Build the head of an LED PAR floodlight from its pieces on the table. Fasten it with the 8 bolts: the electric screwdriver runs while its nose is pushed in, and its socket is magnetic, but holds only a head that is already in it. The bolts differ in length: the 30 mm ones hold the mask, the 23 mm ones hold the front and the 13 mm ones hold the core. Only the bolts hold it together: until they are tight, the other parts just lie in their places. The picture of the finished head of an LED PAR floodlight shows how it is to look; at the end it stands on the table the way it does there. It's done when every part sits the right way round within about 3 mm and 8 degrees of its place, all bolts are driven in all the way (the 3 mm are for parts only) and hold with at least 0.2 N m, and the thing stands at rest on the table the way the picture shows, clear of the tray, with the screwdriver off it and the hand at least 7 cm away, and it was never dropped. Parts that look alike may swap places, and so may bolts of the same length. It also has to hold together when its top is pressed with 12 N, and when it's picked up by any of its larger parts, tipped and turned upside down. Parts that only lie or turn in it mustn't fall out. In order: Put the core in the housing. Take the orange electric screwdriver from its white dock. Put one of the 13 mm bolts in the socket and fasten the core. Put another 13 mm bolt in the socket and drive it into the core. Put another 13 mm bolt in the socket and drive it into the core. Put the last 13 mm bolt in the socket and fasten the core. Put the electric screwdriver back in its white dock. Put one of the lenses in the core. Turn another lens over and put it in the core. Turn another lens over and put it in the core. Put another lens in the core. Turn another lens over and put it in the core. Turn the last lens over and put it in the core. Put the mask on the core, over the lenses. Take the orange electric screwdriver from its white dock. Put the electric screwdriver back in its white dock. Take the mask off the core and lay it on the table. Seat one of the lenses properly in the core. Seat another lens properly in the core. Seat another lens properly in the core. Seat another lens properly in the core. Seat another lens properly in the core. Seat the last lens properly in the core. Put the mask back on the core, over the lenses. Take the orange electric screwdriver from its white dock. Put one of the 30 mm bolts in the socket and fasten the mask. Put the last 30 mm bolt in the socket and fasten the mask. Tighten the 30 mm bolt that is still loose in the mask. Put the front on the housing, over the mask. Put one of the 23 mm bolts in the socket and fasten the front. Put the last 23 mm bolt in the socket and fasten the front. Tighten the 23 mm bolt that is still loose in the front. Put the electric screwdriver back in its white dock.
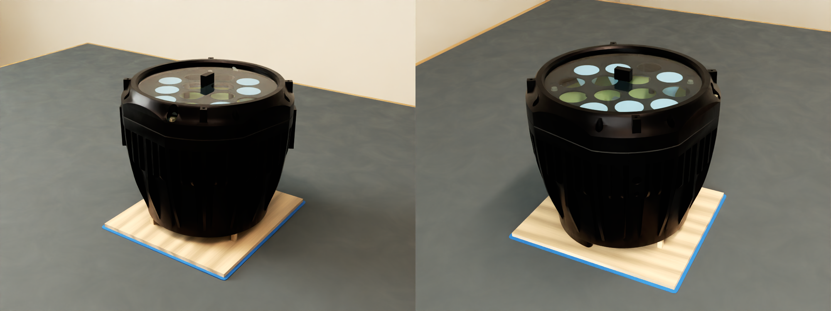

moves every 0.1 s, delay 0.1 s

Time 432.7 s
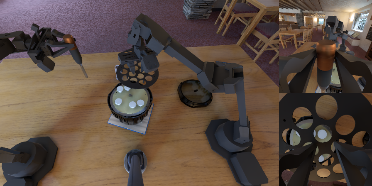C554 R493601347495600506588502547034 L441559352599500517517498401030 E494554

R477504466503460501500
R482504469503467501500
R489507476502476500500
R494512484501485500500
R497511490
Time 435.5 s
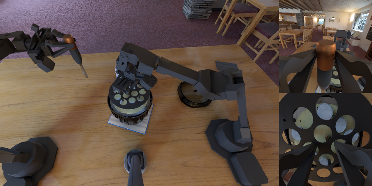C554 R486616335497600505557498582034 L441559352599500517517498401030 E494554

hold
hold
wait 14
R502482499
R502484501
R502486501
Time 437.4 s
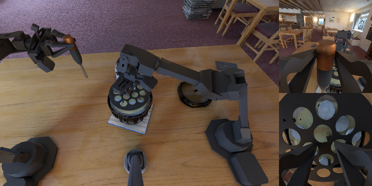C554 R486616334497600505557497582034 L441559352599500517517498401030 E494554

R502486501
R502486499
R501486497
R500486497
R500486497
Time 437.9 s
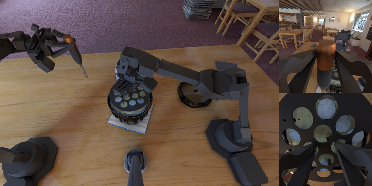C554 R486618334497600505557497582034 L441559352599500517517498401030 E494554

R500486497
R500486497
R500485497
hold
hold
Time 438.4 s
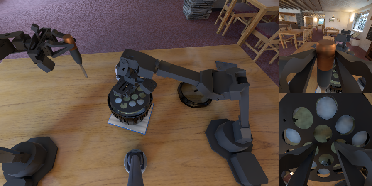C554 R486620335497600505557497582034 L441559352599500517517498401030 E494554

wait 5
R501481498
R502482500
R502483502
R502484502
hold
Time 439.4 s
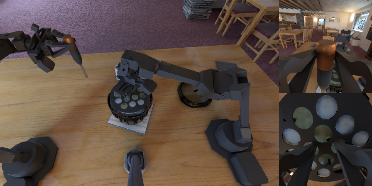C554 R486621334497600505557497582034 L441559352599500517517498401030 E494554

R501483502
hold
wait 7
R501482502501500504515
hold
hold
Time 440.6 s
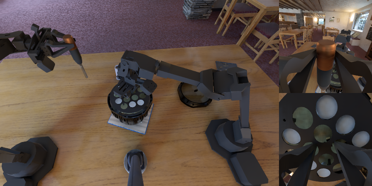C554 R486621334497600505557498582034 L441559352599500517517498401030 E494554

R501482502501500504495
R502482503501500504495
R502482503501500504495
hold
R501482502501500504495
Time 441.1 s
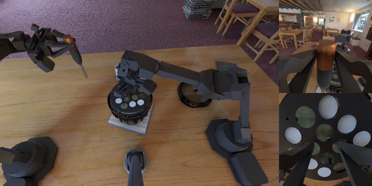C554 R486621334497600505557498582040 L441559352599500517517498401030 E494554

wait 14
R501483503
R501485503
R498488503
R495492501
R495492500
R495492499
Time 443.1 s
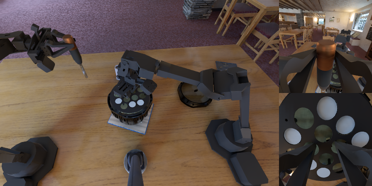C554 R485621335496600505557498582037 L441559352599500517517498401030 E494554

R498489497
R501485496
R503483498
R504483500
R504483501
R503483502
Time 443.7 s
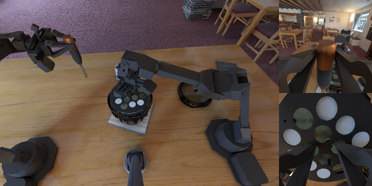C554 R486622335496600505557498582036 L440559352599500517517498401030 E494554

R501485503
R498488504
R498488502
R499487499
hold
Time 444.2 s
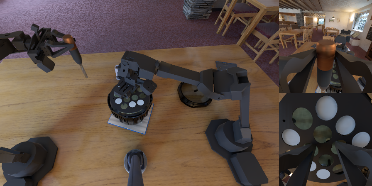C554 R485622335496600505557498582036 L440559352599500517517498401030 E494554

hold
R500487498
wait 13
R500484500
R501482502
R502481501
R502480498
R502480496
